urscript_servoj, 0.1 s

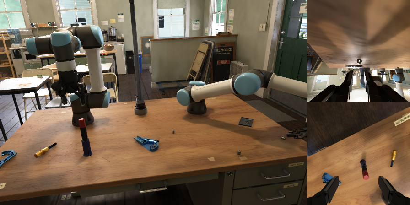R joints -5 -1 94 93 90 20, 553 -330 331, 1 0 -100, -42 -91 -1, 85. L joints -41 68 30 40 102 -7, 588 778 51, -77 -39 -51, 45 -89 0, 25. Camera 1472 -83 659, -92 12 -37, 14 99 -4
servoj([-0.0898, -0.0211, 1.6349, 1.6152, 1.5672, 0.3452]) # right
rq_move(1) # right
servoj([-0.7211, 1.1939, 0.5317, 0.6910, 1.7863, -0.1297]) # left
rq_move(180) # left

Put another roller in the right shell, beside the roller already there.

servoj([-0.7207, 1.1916, 0.5529, 0.7085, 1.7921, -0.1294]) # left
